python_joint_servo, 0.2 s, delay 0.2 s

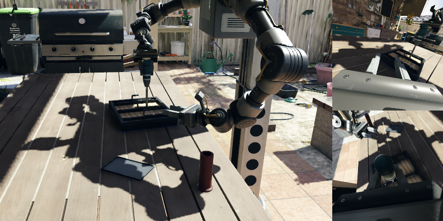R joints 66 29 -95 115 -33 -10 -115, 395 37 211, -5 77 -63, 100 7 0, 36. L joints -22 60 -55 103 45 31 -140, 312 323 131, 81 -58 -2, -58 -81 1, 40. Torso joints 838. Base. Camera 407 1458 543, -7 -94 -34, -100 7 2
right.servo_j([1.159, 0.500, -1.654, 2.004, -0.571, -0.178, -2.006])
right.gripper.move(0.036)
left.servo_j([-0.377, 1.051, -0.968, 1.802, 0.785, 0.546, -2.448])
left.gripper.move(0.040)
torso.move(0.838)
base.move(0.000, 0.000, 0.000)

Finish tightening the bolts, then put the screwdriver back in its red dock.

right.servo_j([1.149, 0.501, -1.656, 1.998, -0.565, -0.183, -2.011])
right.gripper.move(0.026)
left.servo_j([-0.376, 1.050, -0.967, 1.799, 0.784, 0.547, -2.447])
